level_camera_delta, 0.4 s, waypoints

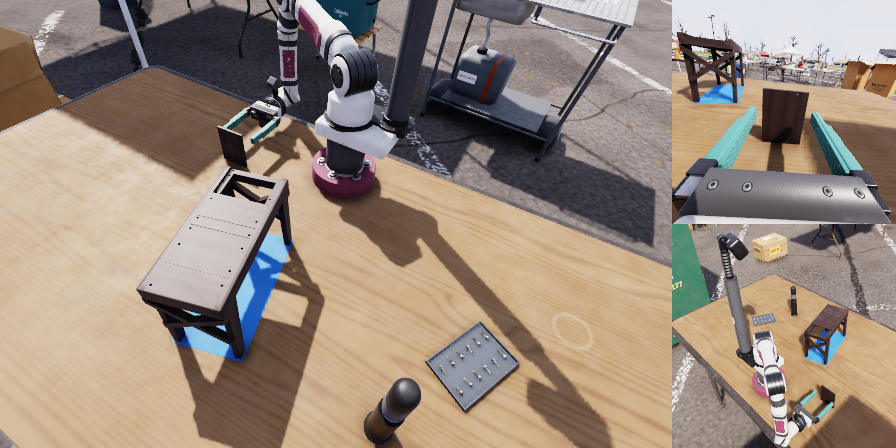R -220 547 775, -46 0 -89, -89 0 46, 80. Camera 619, 5 76 65, 100 -7 0

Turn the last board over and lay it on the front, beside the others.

R488501478500498499500
